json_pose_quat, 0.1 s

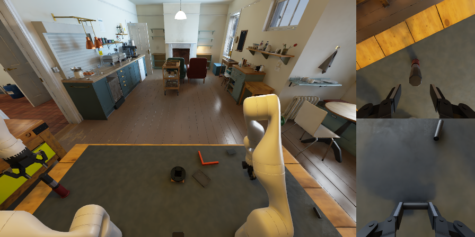R 386 -504 46, -5 -25 -97, -98 19 0, 48. L 271 731 276, 0 0 -100, 91 -42 0, 57. Camera -72 0 843, 82 0 -58, 0 -100 0
{"right": {"position": [0.386, -0.504, 0.046], "rotation": [0.098, 0.633, -0.764, 0.081], "gripper": 0.048}, "left": {"position": [0.271, 0.731, 0.276], "rotation": [0.000, -0.843, -0.538, -0.001], "gripper": 0.057}}

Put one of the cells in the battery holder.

{"right": {"position": [0.387, -0.488, 0.079], "rotation": [0.103, 0.688, -0.715, 0.072], "gripper": 0.038}, "left": {"rotation": [-0.001, -0.843, -0.538, -0.001]}}
